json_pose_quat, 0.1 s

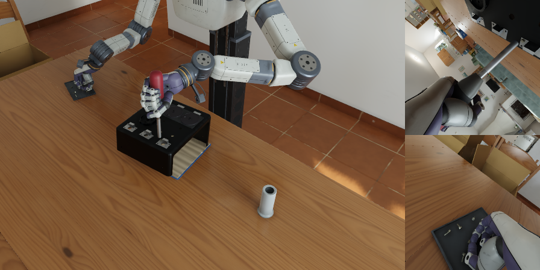R 499 -305 757, 17 5 -98, 24 -97 -1, 0, tips 18 39 105, 19 52 106, 7 44 67, -10 41 60, -21 41 54. L 633 319 1042, 87 50 -4, -48 85 19, 0, tips 35 -57 106, 20 -34 73, 5 -35 74, -9 -30 72, -21 -28 70. Base. Camera 1078 919 1611, -55 -50 -66, -67 74 0
{"right": {"position": [0.499, -0.305, 0.757], "rotation": [0.016, -0.989, -0.119, -0.088], "gripper": 0.000, "thumb": [0.018, 0.039, 0.105], "index": [0.019, 0.052, 0.106], "middle": [0.007, 0.044, 0.067], "ring": [-0.010, 0.041, 0.060], "little": [-0.021, 0.041, 0.054]}, "left": {"position": [0.633, 0.319, 1.042], "rotation": [0.647, -0.118, 0.713, 0.243], "gripper": 0.000, "thumb": [0.035, -0.057, 0.106], "index": [0.020, -0.034, 0.073], "middle": [0.005, -0.035, 0.074], "ring": [-0.009, -0.030, 0.072], "little": [-0.021, -0.028, 0.070]}, "base": [0.000, 0.000, 0.000]}

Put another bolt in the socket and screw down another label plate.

{"right": {"position": [0.495, -0.306, 0.754], "rotation": [0.011, -0.989, -0.119, -0.083], "thumb": [0.018, 0.041, 0.104], "index": [0.019, 0.050, 0.106], "ring": [-0.010, 0.041, 0.059], "little": [-0.021, 0.040, 0.054]}, "left": {"position": [0.632, 0.321, 1.042], "rotation": [0.645, -0.119, 0.715, 0.242], "thumb": [0.035, -0.070, 0.100], "index": [0.020, -0.043, 0.055], "middle": [0.006, -0.043, 0.050], "ring": [-0.010, -0.041, 0.047], "little": [-0.022, -0.041, 0.044]}}
